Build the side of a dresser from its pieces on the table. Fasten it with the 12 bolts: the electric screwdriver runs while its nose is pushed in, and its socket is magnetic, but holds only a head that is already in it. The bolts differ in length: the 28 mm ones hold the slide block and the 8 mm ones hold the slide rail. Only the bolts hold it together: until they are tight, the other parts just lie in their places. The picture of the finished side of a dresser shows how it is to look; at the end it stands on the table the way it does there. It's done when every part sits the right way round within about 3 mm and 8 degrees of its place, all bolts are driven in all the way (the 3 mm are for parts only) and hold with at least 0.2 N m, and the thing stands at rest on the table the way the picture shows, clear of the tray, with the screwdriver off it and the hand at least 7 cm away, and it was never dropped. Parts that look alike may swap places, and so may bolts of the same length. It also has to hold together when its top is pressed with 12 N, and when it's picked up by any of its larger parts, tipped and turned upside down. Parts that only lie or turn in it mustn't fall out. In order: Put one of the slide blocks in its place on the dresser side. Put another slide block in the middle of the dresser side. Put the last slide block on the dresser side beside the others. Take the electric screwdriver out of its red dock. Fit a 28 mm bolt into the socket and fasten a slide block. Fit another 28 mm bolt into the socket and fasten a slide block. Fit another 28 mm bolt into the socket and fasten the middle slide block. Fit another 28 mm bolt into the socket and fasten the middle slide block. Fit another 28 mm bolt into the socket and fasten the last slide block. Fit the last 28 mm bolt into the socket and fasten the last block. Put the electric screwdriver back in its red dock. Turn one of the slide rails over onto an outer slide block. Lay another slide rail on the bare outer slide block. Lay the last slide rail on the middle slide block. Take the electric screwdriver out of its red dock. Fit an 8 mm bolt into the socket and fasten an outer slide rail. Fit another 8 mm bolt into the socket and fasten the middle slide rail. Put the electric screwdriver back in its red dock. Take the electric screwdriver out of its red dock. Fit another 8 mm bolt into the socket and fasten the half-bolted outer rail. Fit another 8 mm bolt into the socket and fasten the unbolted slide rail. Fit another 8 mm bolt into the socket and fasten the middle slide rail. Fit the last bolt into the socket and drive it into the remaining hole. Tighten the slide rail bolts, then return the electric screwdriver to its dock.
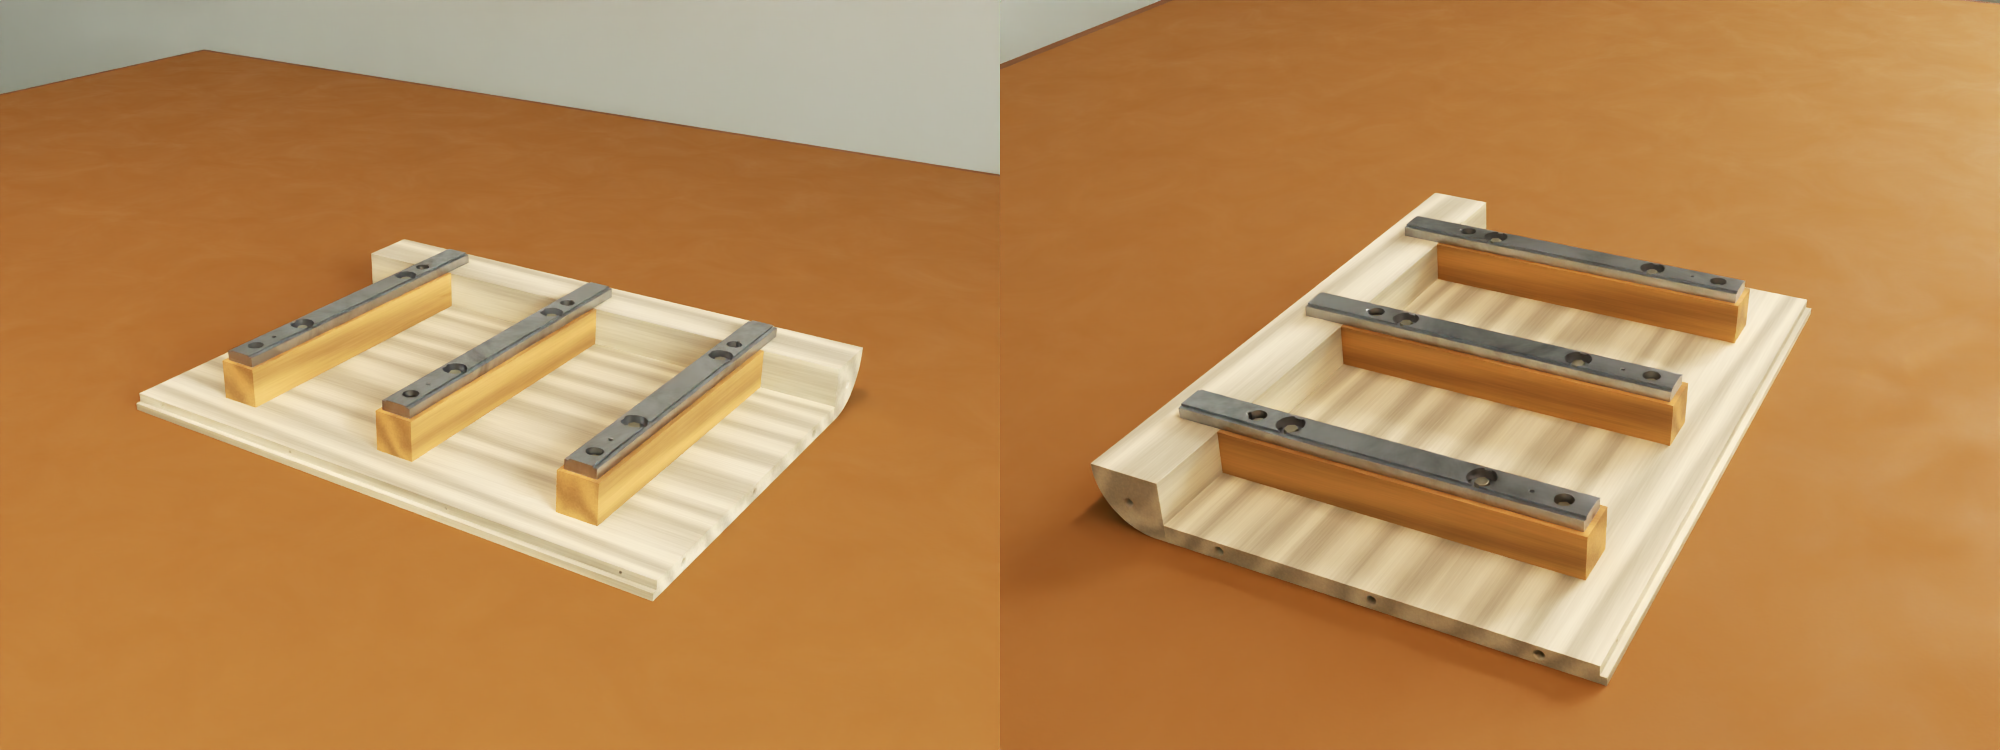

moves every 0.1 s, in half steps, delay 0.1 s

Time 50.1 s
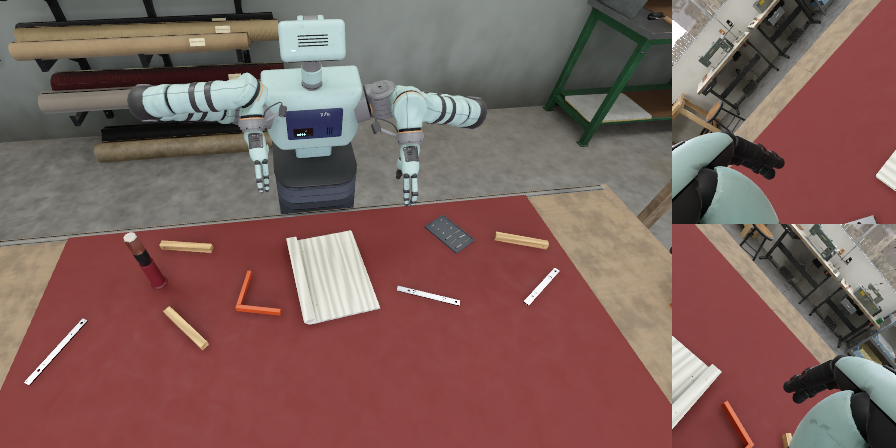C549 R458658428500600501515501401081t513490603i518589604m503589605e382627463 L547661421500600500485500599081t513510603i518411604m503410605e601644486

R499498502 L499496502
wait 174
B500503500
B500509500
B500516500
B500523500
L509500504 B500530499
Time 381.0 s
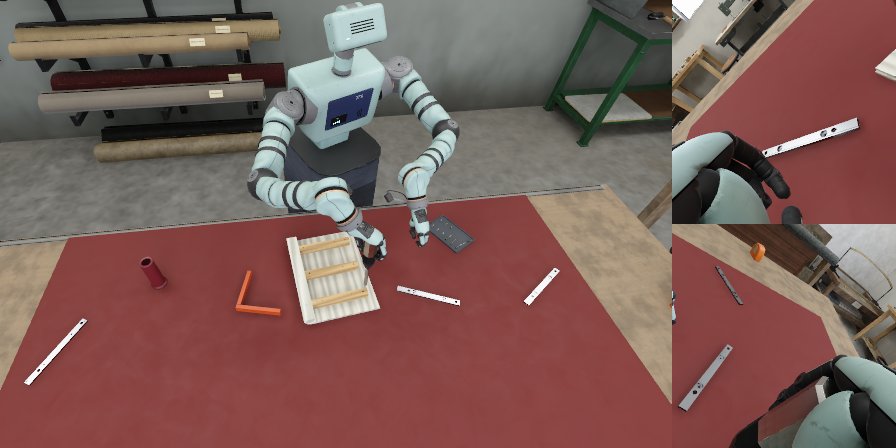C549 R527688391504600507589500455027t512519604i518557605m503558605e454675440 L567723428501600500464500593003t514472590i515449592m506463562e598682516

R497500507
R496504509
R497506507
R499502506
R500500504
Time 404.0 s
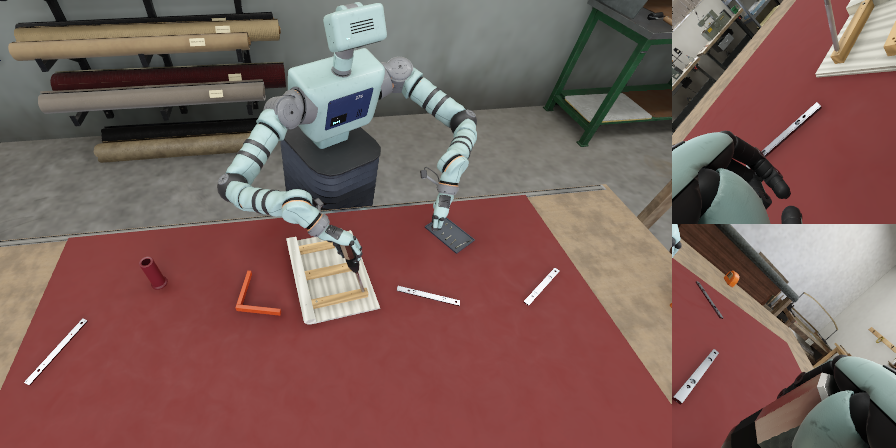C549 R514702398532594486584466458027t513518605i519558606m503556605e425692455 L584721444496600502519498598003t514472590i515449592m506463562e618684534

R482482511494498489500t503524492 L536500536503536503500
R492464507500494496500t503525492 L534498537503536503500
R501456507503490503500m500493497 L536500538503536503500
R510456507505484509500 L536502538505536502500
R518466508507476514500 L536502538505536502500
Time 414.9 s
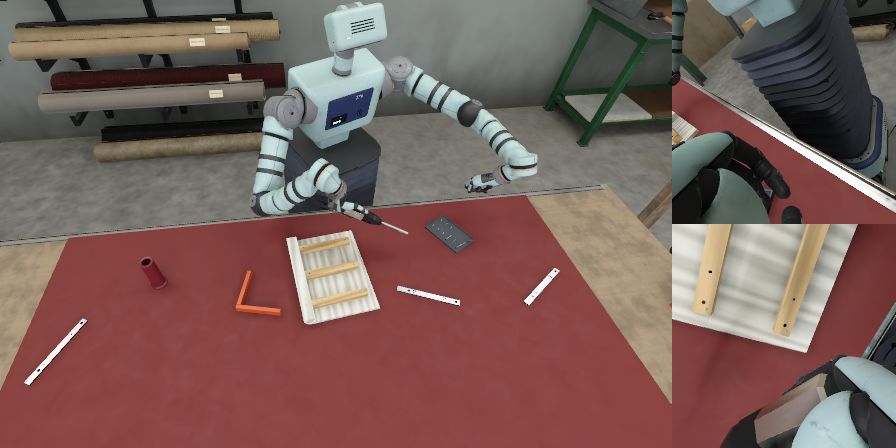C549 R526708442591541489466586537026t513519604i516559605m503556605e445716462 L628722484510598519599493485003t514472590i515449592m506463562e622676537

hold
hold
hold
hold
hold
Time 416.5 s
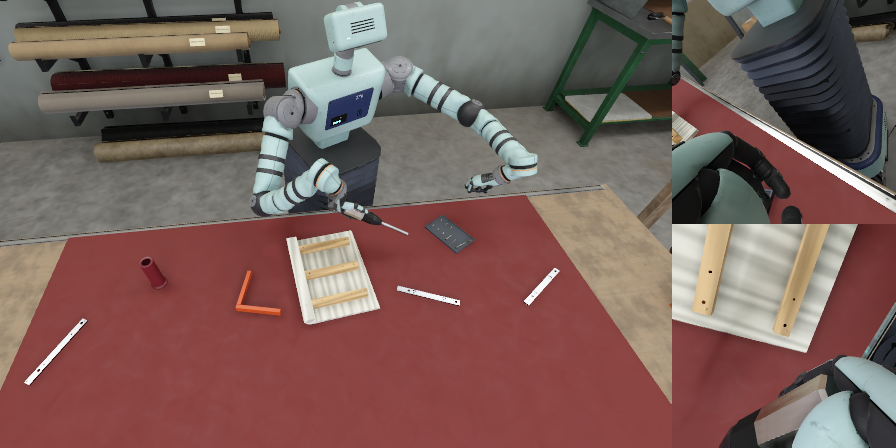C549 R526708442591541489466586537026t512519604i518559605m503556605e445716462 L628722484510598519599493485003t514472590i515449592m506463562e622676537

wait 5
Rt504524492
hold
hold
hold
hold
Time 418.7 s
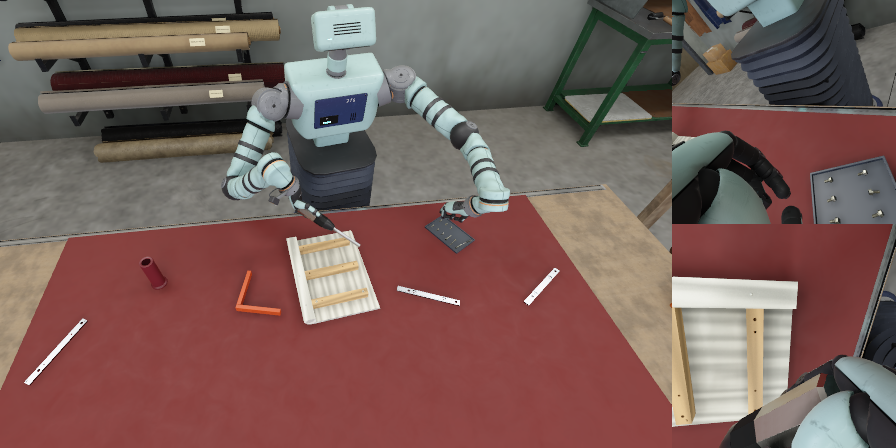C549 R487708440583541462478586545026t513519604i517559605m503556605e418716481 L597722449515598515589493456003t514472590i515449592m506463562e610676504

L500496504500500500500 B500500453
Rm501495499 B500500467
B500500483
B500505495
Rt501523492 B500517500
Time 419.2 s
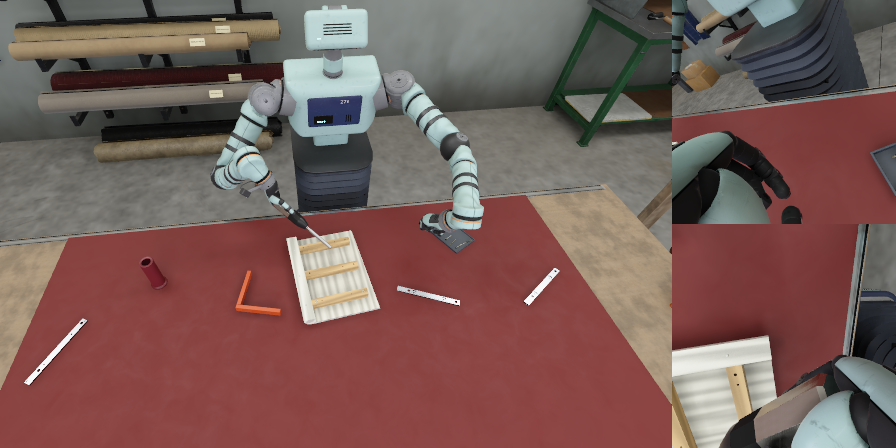C549 R471709442577541451485586548026t514519604i516559605m503556606e406716494 L581722437517598513583493445003t514472590i515449592m506463562e599676488

B501532501
Ri500481494 B501544500
Rm501494498 B501551500
R503494503 B502552500
B502546500
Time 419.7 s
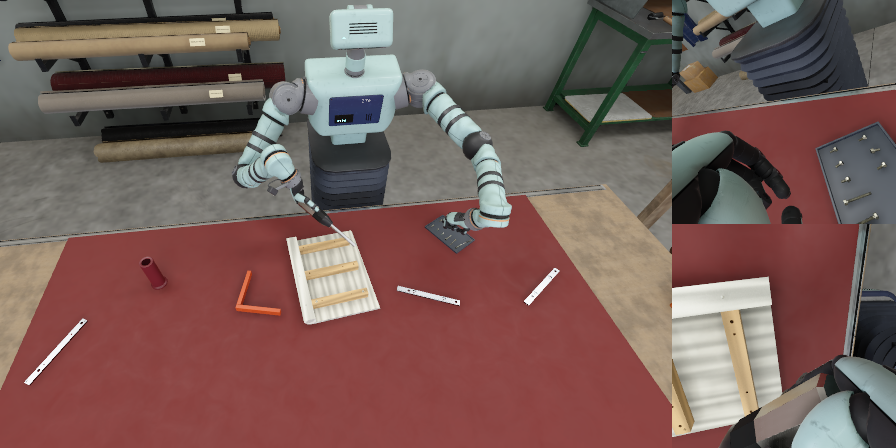C549 R493708445577541451484586548026t513519604i517559605m504556606e425716496 L603723440516598513583493445003t514472590i515449592m506463562e617676490

B501535500
B500520500
hold
hold
hold
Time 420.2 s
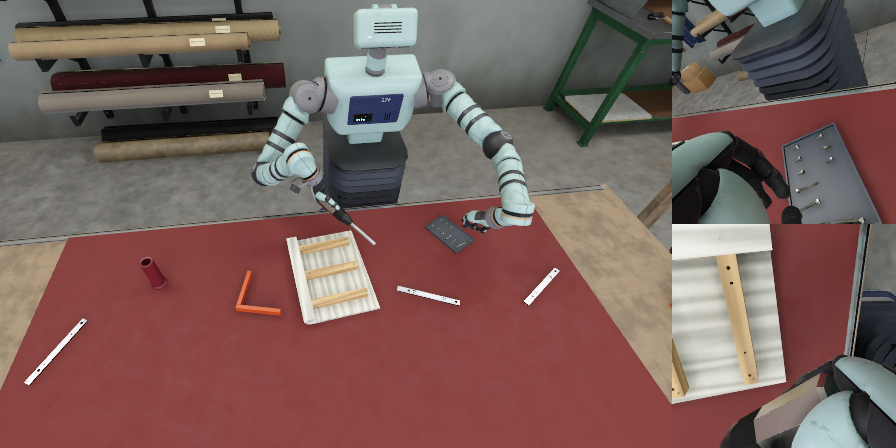C549 R505708447577541451484586548026t513519604i517559605m504556606e440716499 L615722441517598513583493445003t514472590i515449592m506463562e632676491

hold
hold
Rt501523493
hold
hold
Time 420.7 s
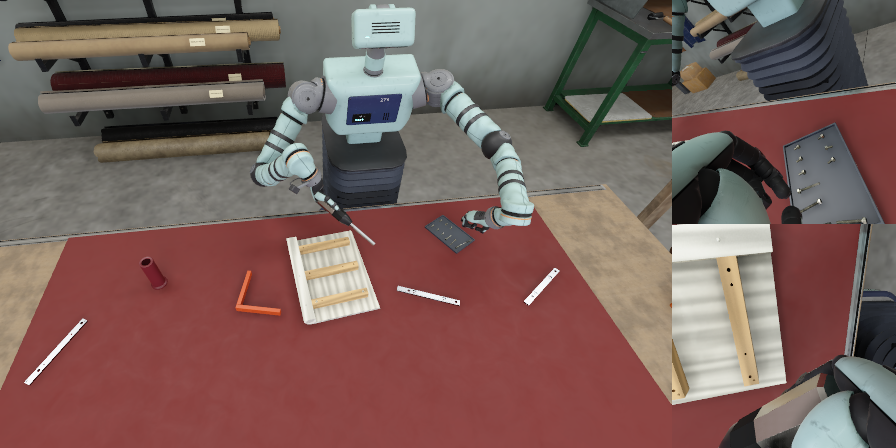C549 R505708446577541451484586548026t513519604i517559605m504556606e440716498 L615722441517598513583493445003t514472590i515449592m506463562e632676492

hold
hold
hold
hold
R501500503500498500500 L500500504
R503512503501496498500m500494498 L500510504
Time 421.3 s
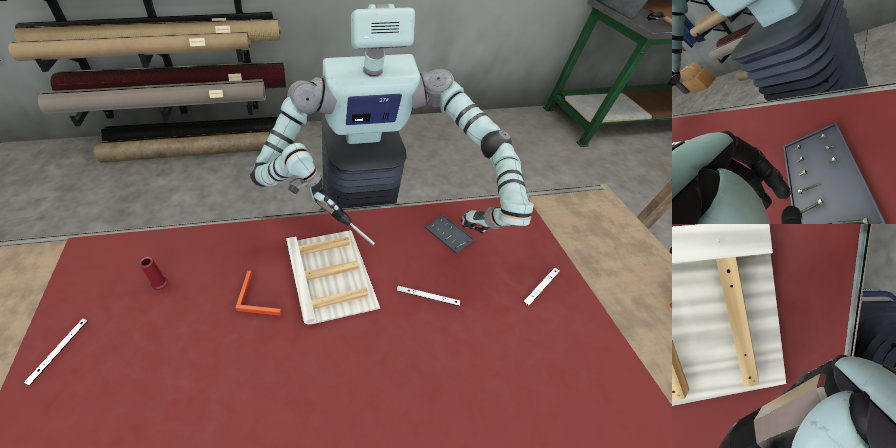C549 R504708446577541451484586548026t513519604i517559605m504556606e440716498 L615722441517598513583493445003t514472590i515449592m506463562e632676492

R504526506501494498500 L499524506
R506540507503492499500 L499540506
R506540507503492499500 L500542504
R504526506501494498500 L500532504
R500512504 L500518504
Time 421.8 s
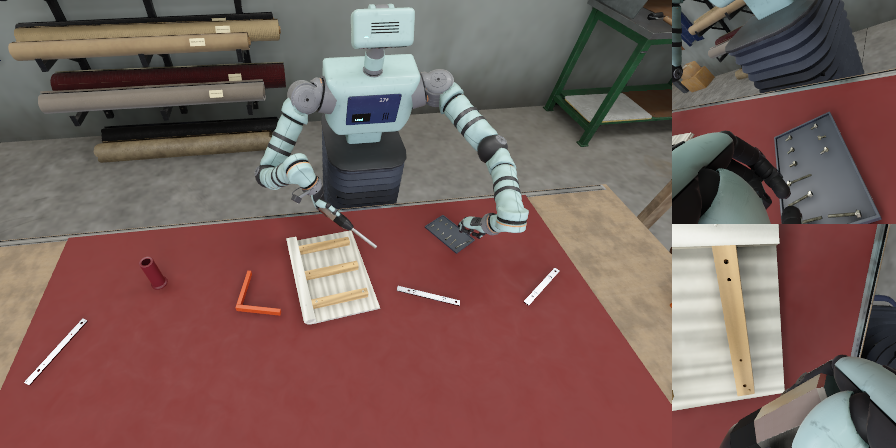C549 R506717447581541457483586549026t513519604i517559605m503556606e443721503 L615731442517598514583494445003t514472590i515449592m506463562e631681492

hold
hold
R499496502
Rt501523493
hold
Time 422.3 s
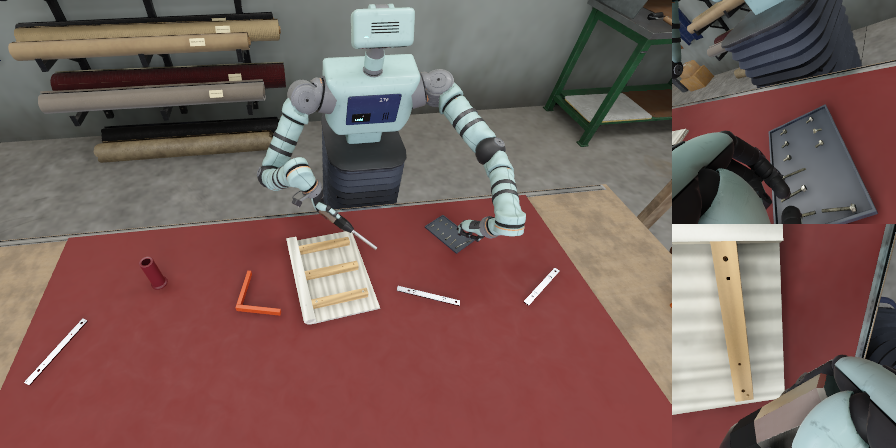C549 R506719448581541458482586548026t513519604i517559605m503556606e444723504 L615734442517598513583493445003t514472590i515449592m506463562e630683492

hold
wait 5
Ri500481494
hold
hold
hold
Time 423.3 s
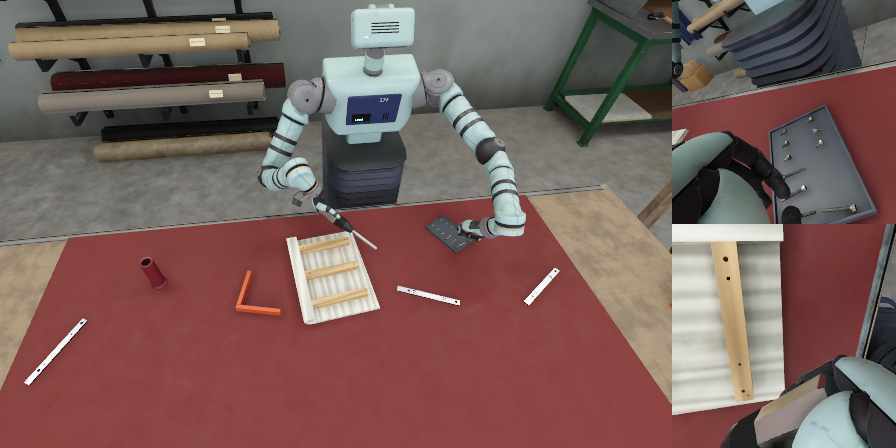C549 R506719448581541458482586548026t512519604i518559605m503556606e444723504 L615734442517598513583493445003t514472590i515449592m506463562e630683492

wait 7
Rt503523493
hold
hold
hold
hold
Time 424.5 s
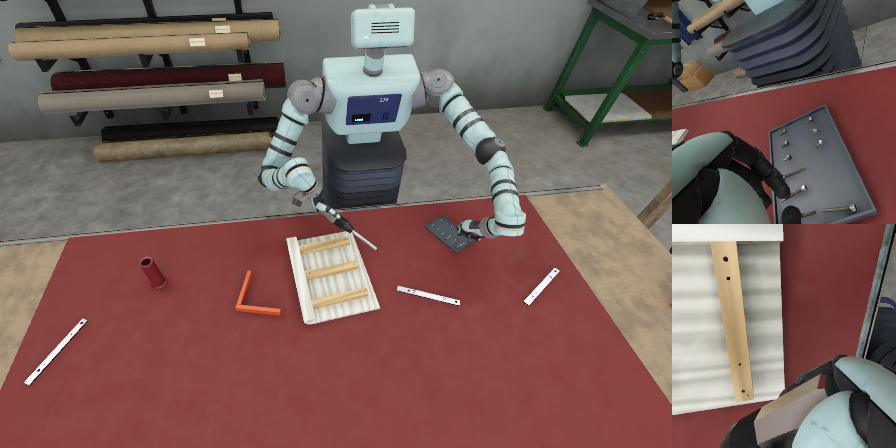C549 R506719448581541458482586548026t512519604i518559605m503556606e444723504 L615734442517598513583493445003t514472590i515449592m506463562e630683492

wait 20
R501492503502502501500 L498492504500498500500
R499484502502506501500t503523493 L498480504500496500500
R499474502503514503500e494486484 L498472505500492500500
R498462504505524504500 L499470508500484500500
R499456506506530505500 L499476508500476500500
R499456506509534504500 L498488510500468500500
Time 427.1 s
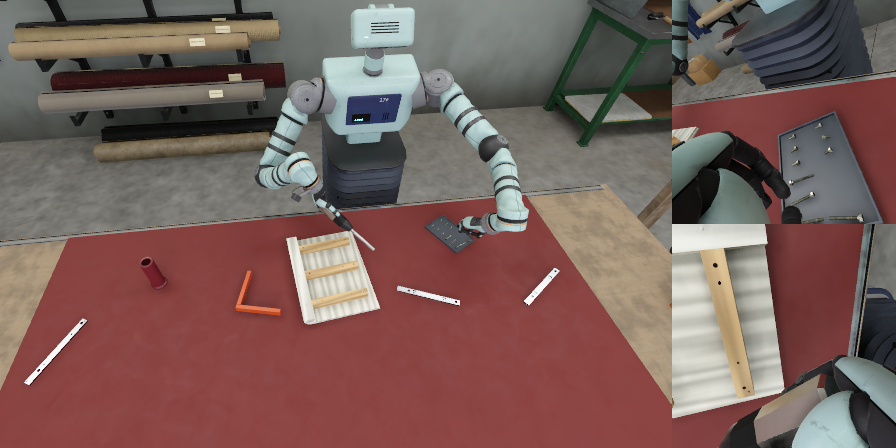C549 R505715447575544451486584553026t513519604i518559605m503556606e442719501 L614729442516598514587493451003t514472590i515449592m506463562e633681493

R498462504509534504500 L498496510501464503500
R498472504509534504500 L500496511501464503500
R500478504511534505500e492468474 L500496511499462502500
R499480502512534503500 L500498511499462502500
R499482502510534502500 L498498510499464502500
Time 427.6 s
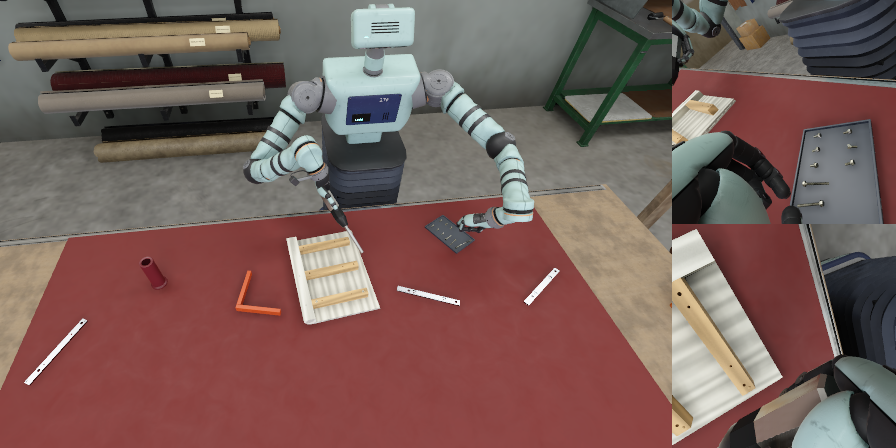C549 R505707447553552434501578562026t513519604i518559605m503556606e436708493 L614728444510598519598494482003t514472590i515449592m506463562e642683500

R499482502510534502500 L498498510499464502500
R498482504510534502500 L498498510499464502500
R498482504510534502500 L498498510501464503500
R498482504511534500500 L498496510500464504500
R499482502512534499500e503468479 L498496510498462504500
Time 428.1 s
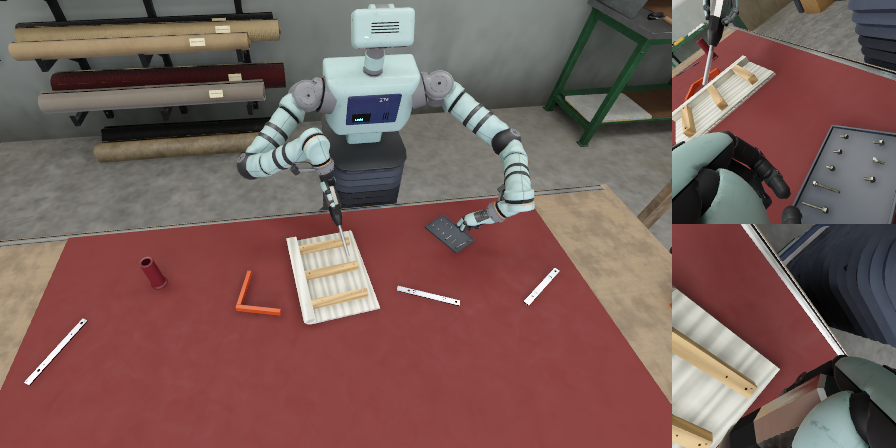C549 R504704447528560425521572566026t513519604i518559605m503556606e433697487 L613728446502598521599495516003t514472590i515449592m506463562e649685509

R497482501511534500500 L499496513499462502500
R497482501511534500500 L499496513499464502500
R497482501512534499500 L497496512499464502500
R499482502512534497500 L498496510499464502500
R499484502512534497500e507476485 L498498510499464502500
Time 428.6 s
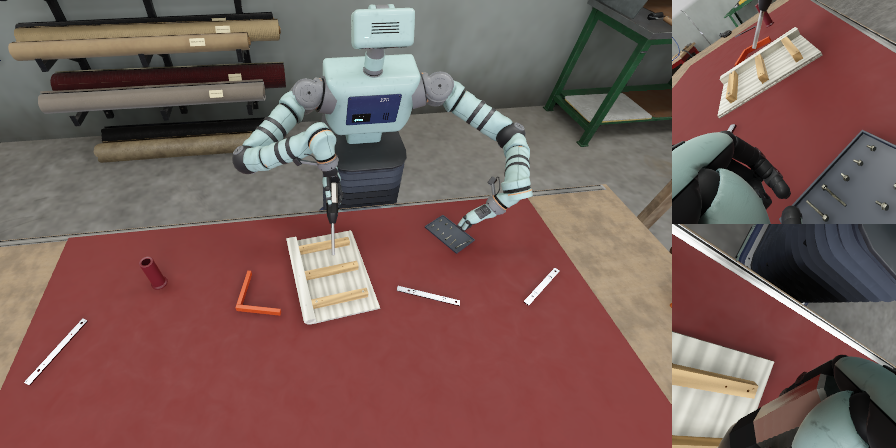C549 R502701447504569427543564563026t513519604i518559605m503556606e432687482 L612728449493598519587497550003t514472590i515449592m506463562e657686519

R500484500510534498500 L496498509499464502500
R499484497510534498500 L496496509499464502500
R498484499511534496500 L498496510497464501500
R497484501511534494500 L497496512497464501500
R497482501510534493500 L497496512500464500500
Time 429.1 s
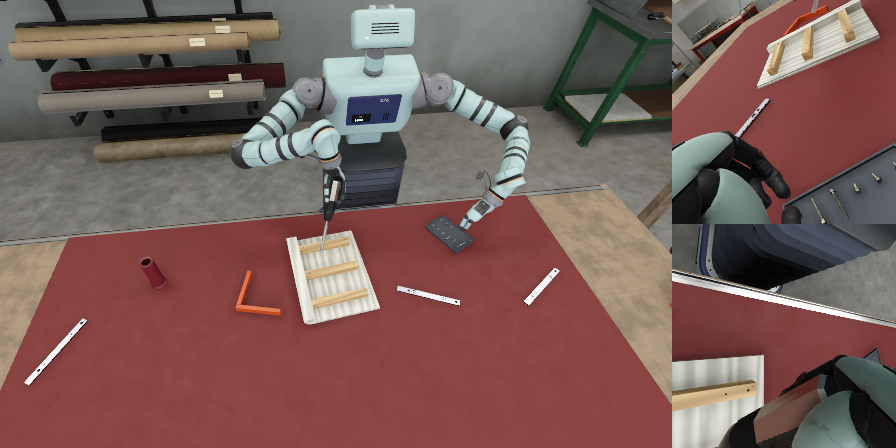C549 R502698446483576438564557552026t513519604i518559605m503556606e433679479 L611728450486598515564498576003t514472590i515449592m506463562e662684528

R497484501510534493500 L498498510500464500500
R496484500510534493500 L499498508497464501500
R496484500510534493500e501490498 L496498509497464501500
R496484500510534493500 L495498511500462500500
R496486500508534493500 L495498511500462500500
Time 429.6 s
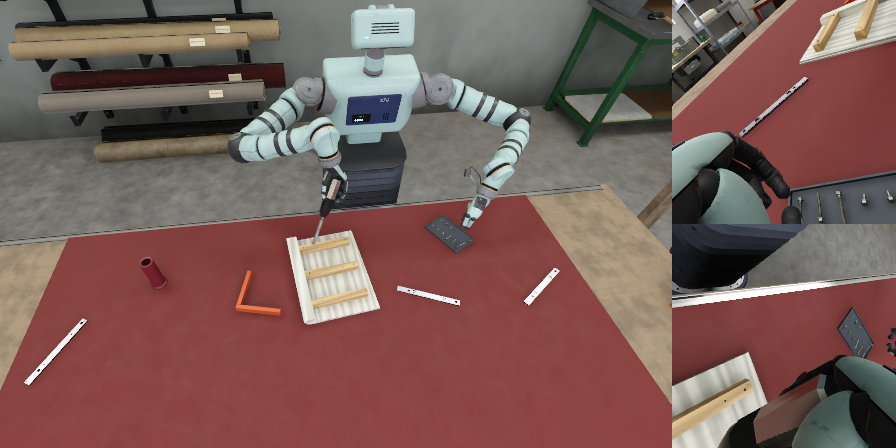C549 R500695446470583454582548533026t513519604i518559605m503556606e433673479 L610728452481598508534499594003t514472590i515449592m506463562e665681534

R496486500507534490500 L495498511497464501500
R495486502507534490500 L495498511497464501500
R493488501509534491500 L497496512498464499500
R494488499507534490500 L498496510498464499500
R495486498505534489500 L496498509500462500500
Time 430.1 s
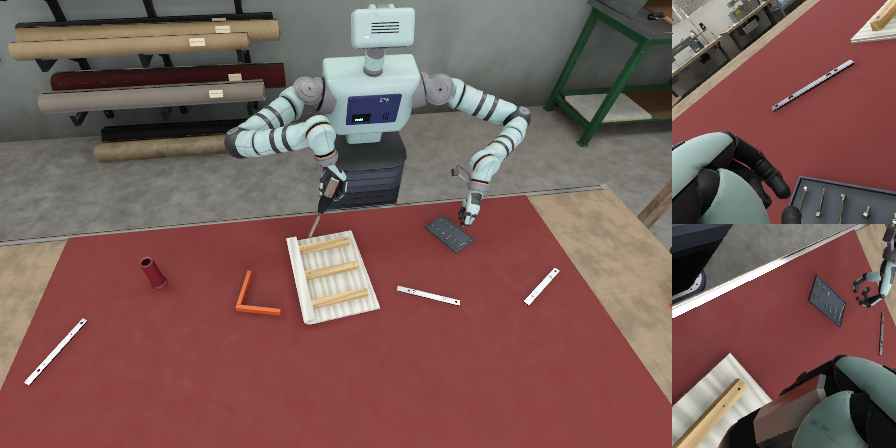C549 R499692447465589472592539507026t513519604i518559605m503556606e430669480 L609728454480598499500501600003t514472590i515449592m506463562e665681536

R496486498505532489500 L493496510500462500500
R496486500505534489500 L493496510498464499500
R496484500505534489500 L495496511498464499500
R496484500504534486500e492500507 L495496511498462499500
R494484499504534486500 L496502509498466499500
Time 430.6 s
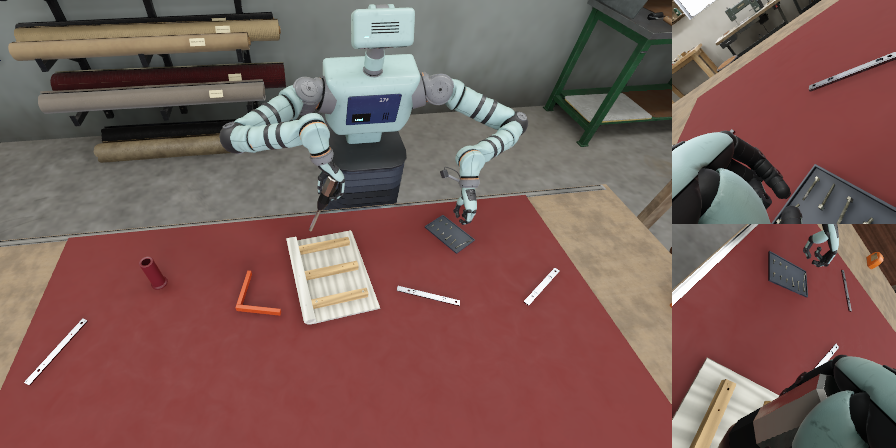C549 R498690446468594488593529479026t513519604i518559605m503556606e427666482 L608728456481598491465502594003t514472590i515449592m506463562e663686534

R494482499501534487500 L496510509500472500500
R494480499501534487500 L497516507500480500500
R493480501501534487500 L498520504501490498500
R495480502499532487500 L499520502501496498500
R495480502499532487500 L501510503
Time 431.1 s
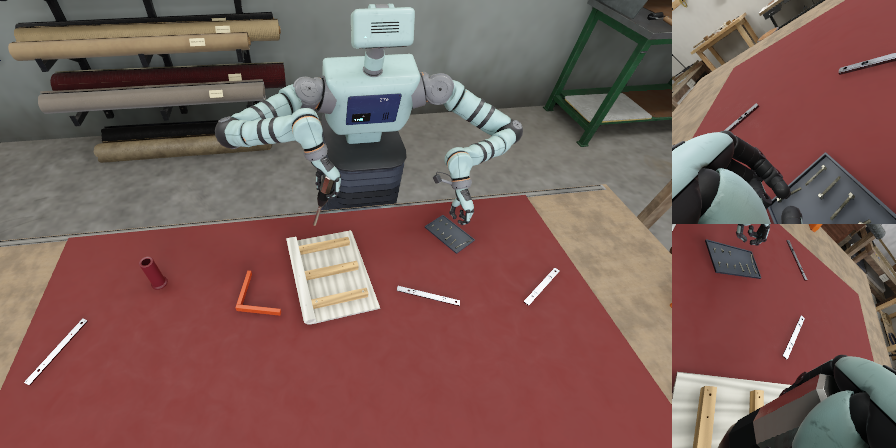C549 R497686446478598499584519449026t513519604i518559605m503556606e423664486 L608732457484598487445502584003t514472590i515449592m506463562e660692531

R493480501499534487500 L500502504
R493480501497534488500
R493478501497534488500 L499498502
R495478502497534488500
R496484500496532489500
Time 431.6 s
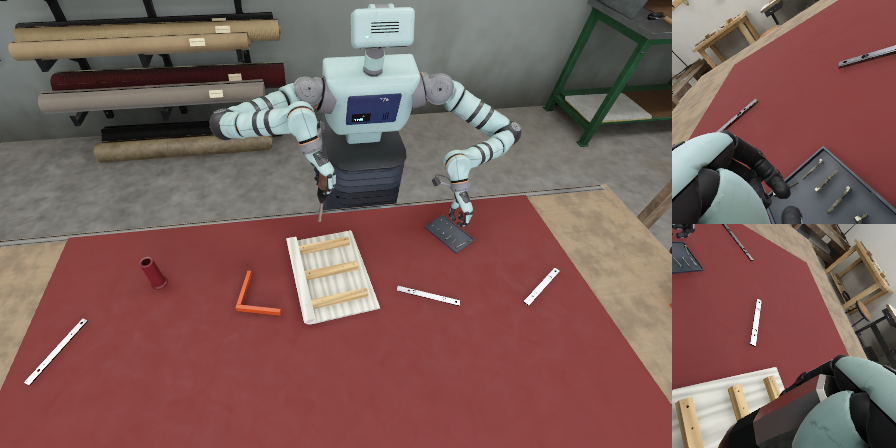C549 R495682445491600503565508425026t513519604i518559605m503556606e419660490 L608734457485598487445502583003t514472590i515449592m506463562e660693531

R500490500499532493500
R507498494505532498500
R517510488512530503500
R521520483516528507500
R521524483520528509500
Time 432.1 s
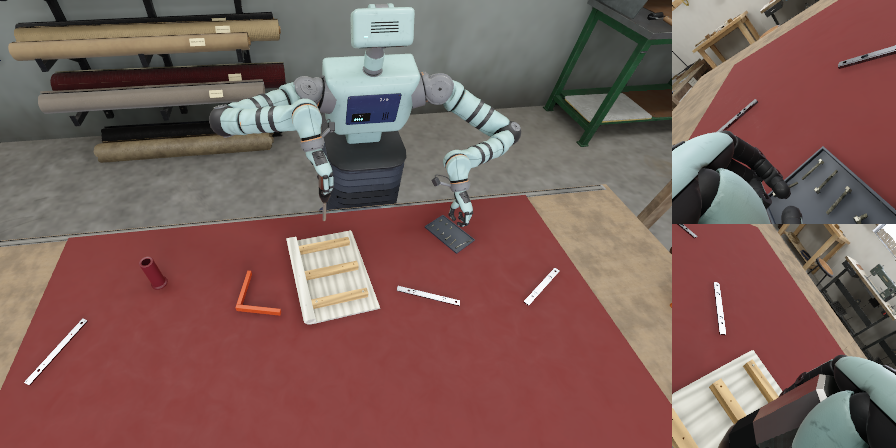C549 R496682444496600508540508409026t513519604i518559605m503556606e421656488 L607734457485598487445502583003t514472590i515449592m506463562e660693531

R523522484521528507500
R523518484522528505500
R523516482522526505500
R524514480523526504500
R524512480522528501500e547504469
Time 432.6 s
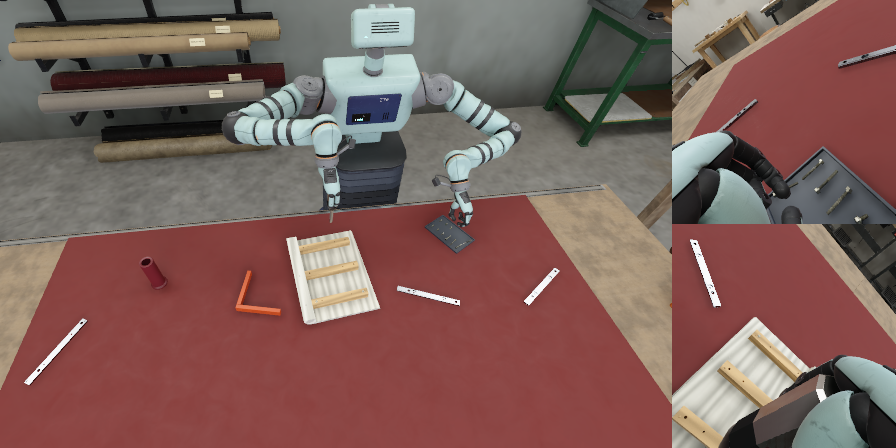C549 R503689439495595530514530406026t512519604i518559605m503556606e434655477 L608734457485598487445502583003t514472590i515449592m506463562e660693531

R522512479522528501500
R522514481522528501500
R521514483522528499500
R520516485521528496500
R520516485522528495500
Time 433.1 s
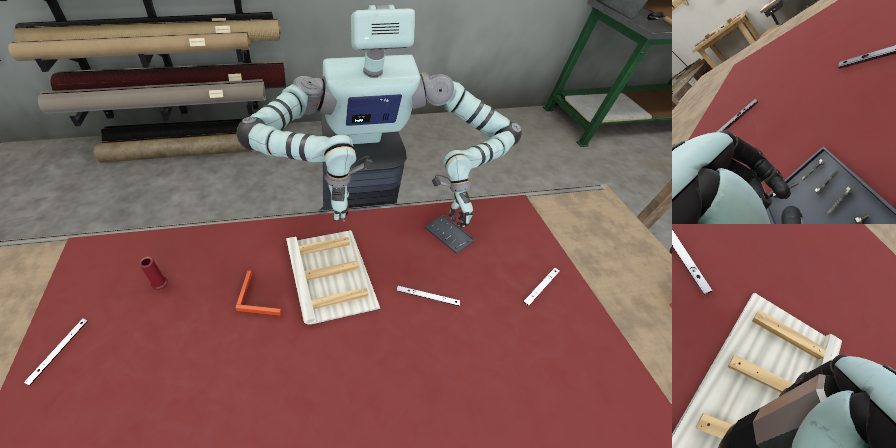C549 R509694433505586551489551415025t512519604i518559605m503556606e446654470 L608734457485598487445502583003t514472590i515449592m506463562e660693531

R518516484522528495500
R520516485520528494500
R520516485521526492500
R520520485522526490500
R520522485520528489500
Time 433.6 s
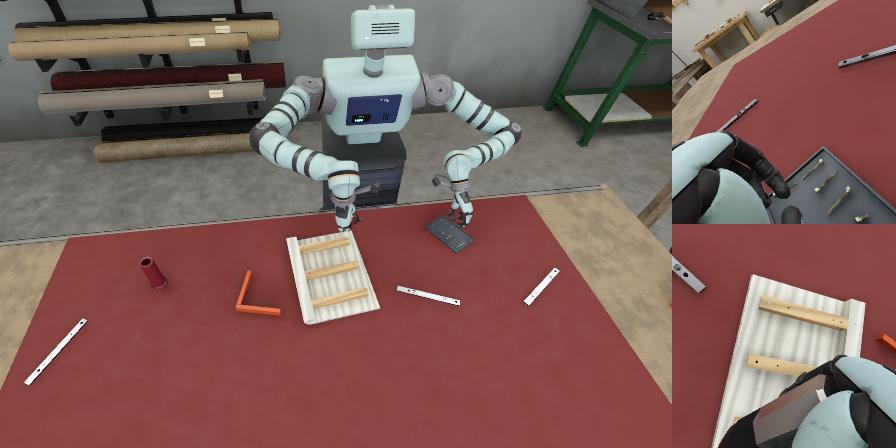C549 R516700429525572564472569433025t512520604i518559605m503556606e455656467 L608734457485598487445502583003t514472590i515449592m506463562e660693531

R518522484518528489500
R518526484517528486500
R519536487517528486500t503523493
R519544487517528486500
R519548487516526485500
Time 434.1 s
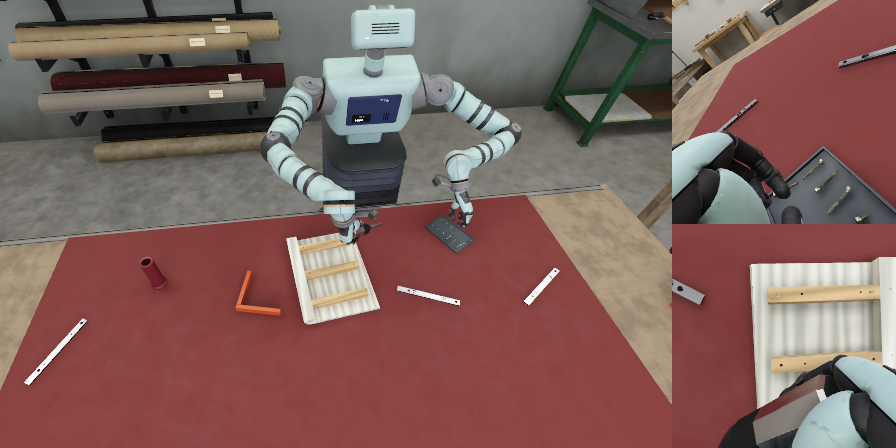C549 R522708424550555567466583457025t512520604i518559605m503556606e461663465 L608734457485598487445502583003t514472590i515449592m506463562e660693531

R516544490512522488500m500493498
R511534496509516491500
R504520502505510494500
R501504503m501494497
hold
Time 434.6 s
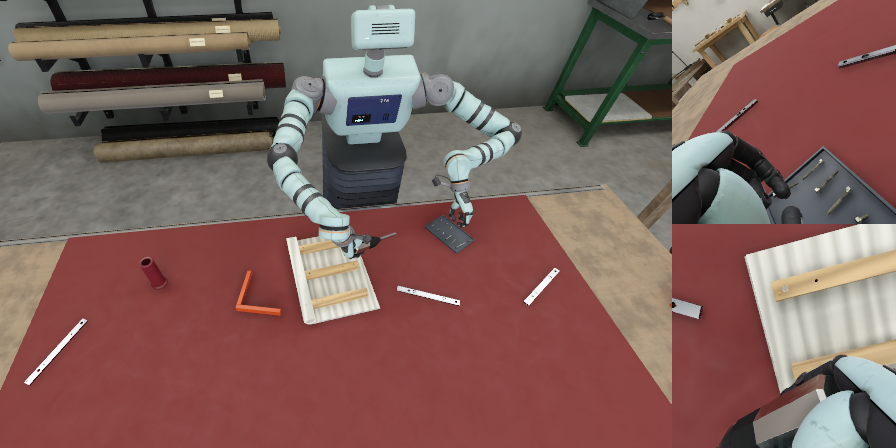C549 R527719421566542562468591473025t513520604i518559605m503555606e464672464 L608734457485598487445502583003t514472590i515449592m506463562e660693531

hold
R498496504
hold
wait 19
Rt504523493
hold
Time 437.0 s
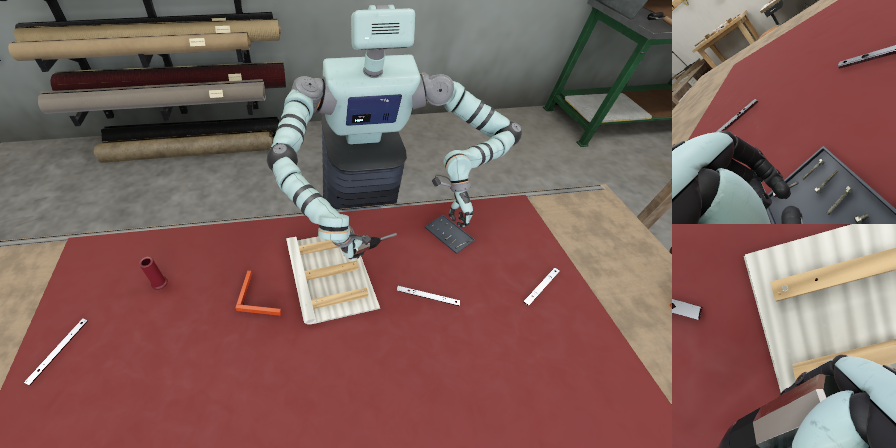C549 R527719421567542562468591473025t513520604i518559605m503556605e464672465 L608734457485598487445502583003t514472590i515449592m506463562e660693531

hold
hold
Rt502523492
hold
hold
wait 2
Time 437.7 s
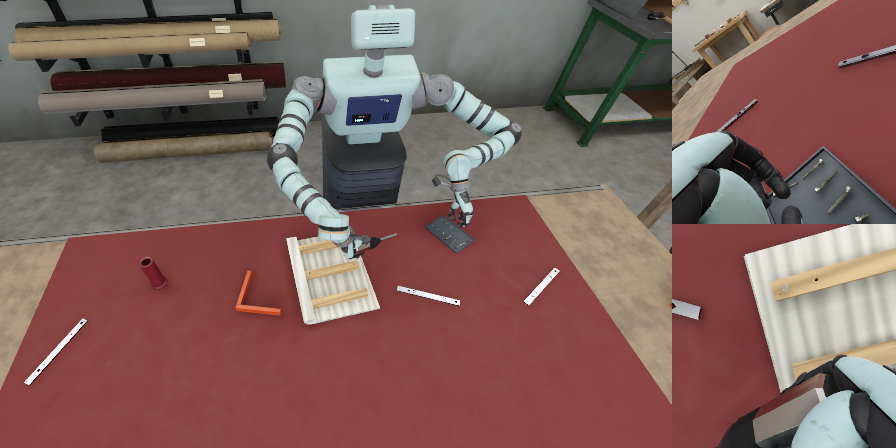C549 R527719421567542562468591473025t514520604i518559606m503556605e464672464 L608734457485598487445502583003t514472590i515449592m506463562e660693531

hold
hold
Rt501522493
hold
hold
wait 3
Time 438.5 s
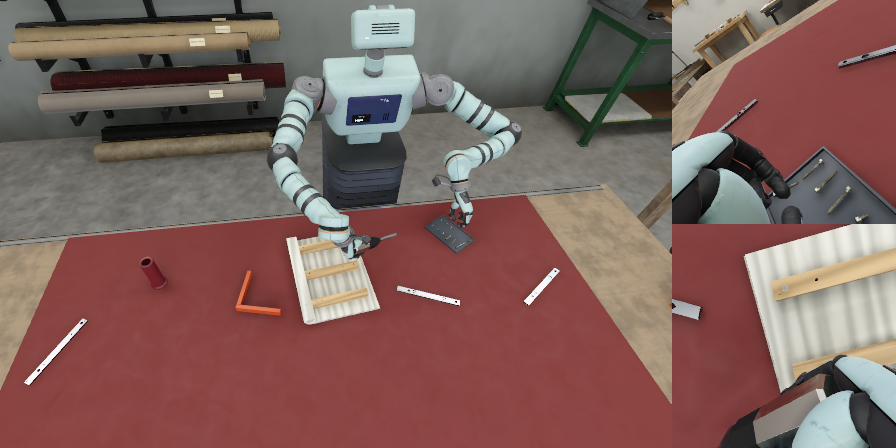C549 R527719421567542562468591473025t513520604i518559605m503556605e464672465 L608734457485598487445502583003t514472590i515449592m506463562e660693531

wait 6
R497490503497498501500 L499490502
R493482506497494503500 L500480500500502500500
R491468511493488506500 L498472499500508500500
R487450514489482510500t503522493 L499470497499516502500
R482438516485476513500 L500476496500522500500
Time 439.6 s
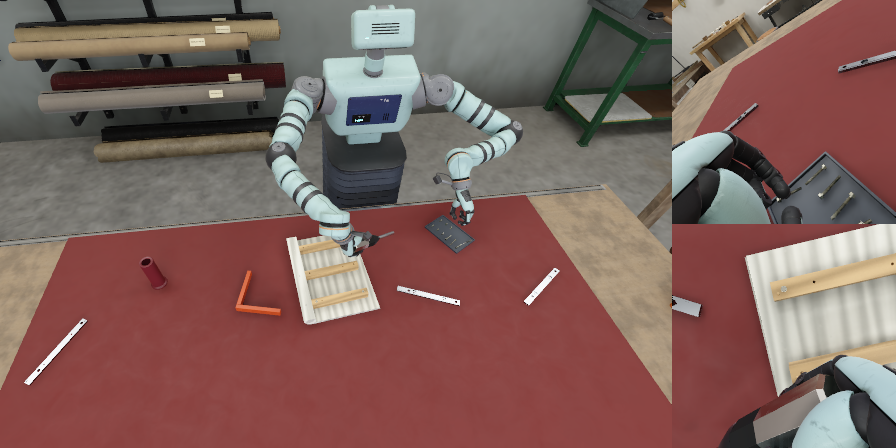C549 R526716422562545564468589468025t513520604i518559605m503556605e463670464 L608731457484598487447502585003t514472590i515449592m506463562e660691531

R480442520483472514500 L499486497502530501500
R478452519481472513500 L497494497502536501500
R478462519481472513500 L498496495500536500500
R478468521479472512500 L496496494499536502500
R478468521480472511500 L498496495499536502500
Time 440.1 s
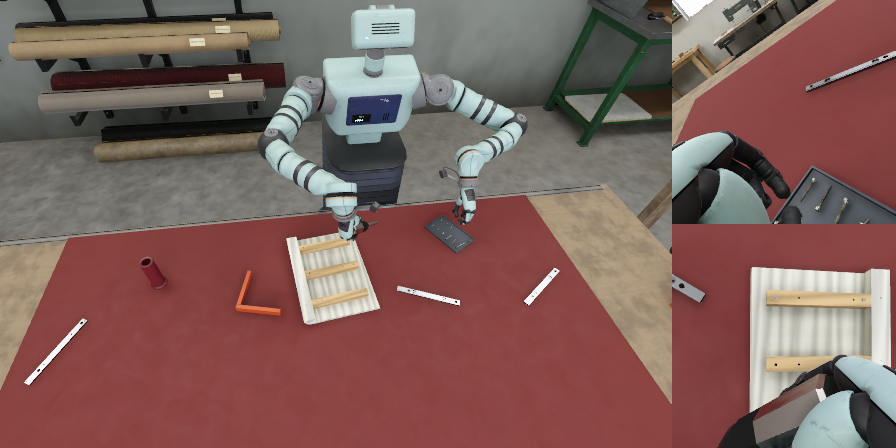C549 R520704426539563567467577446025t513520604i518559606m503556605e458659465 L607728455481598494473501596003t514472590i515449592m506463562e663686534

R478468521479472508500 L498496495500538500500
R477470522479472508500 L498496495500538500500
R477474522479472508500i499480493m500494498e475496511 L496496494502536501500
R479474521478472505500 L496496494502536501500
R479474521479472504500 L494496493500536500500
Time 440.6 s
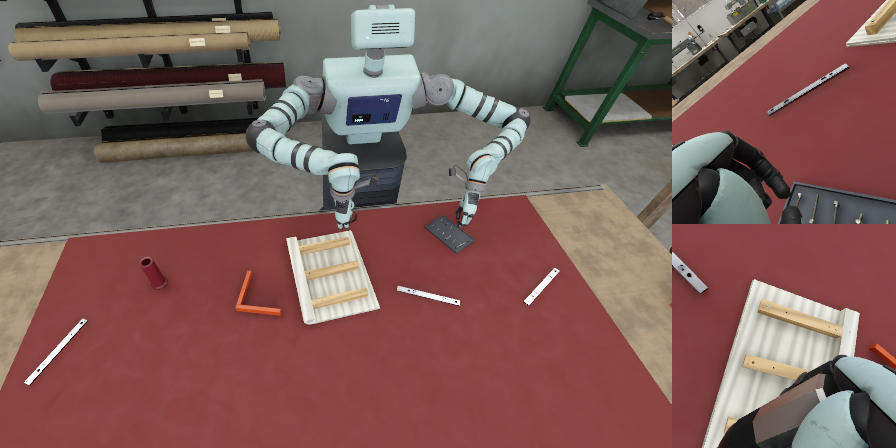C549 R513698432516579559478561424025t513520604i518559605m503556605e450655468 L607728453480598502508500600003t514472590i515449592m506463562e665682535

R479478523479472504500 L496498494500536500500
R478478521477472503500t502522493 L497496492500538500500
R475478522478472501500 L497496492501538498500
R475478522478472499500 L496496494501536498500
R477476522477472498500 L497498497500536500500
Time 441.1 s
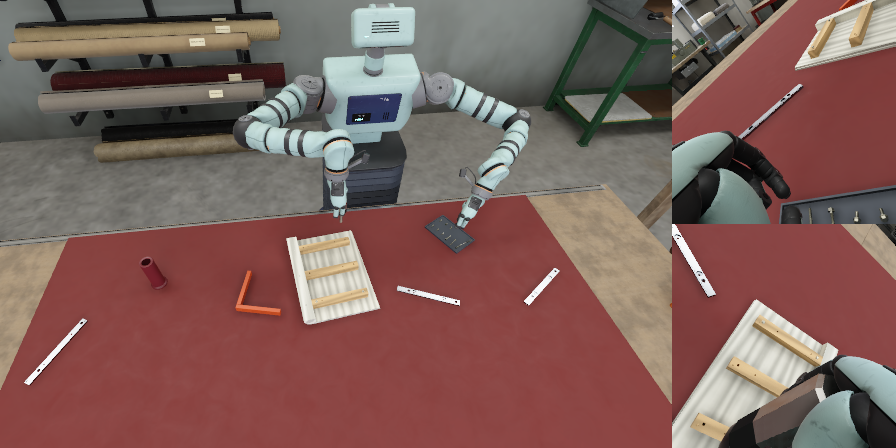C549 R507693436500591541499541409025t513520604i517559605m503556605e440655473 L606728451482598509542499591003t514472590i515449592m506463562e663681531

R476474524477472496500 L498496495500536500500
R476470524477472496500 L496496494501536498500
R476468524478472495500 L495496496501538498500
R476468524479472493500e458514534 L494496495501538498500
R475468522482472492500 L494496493501536498500
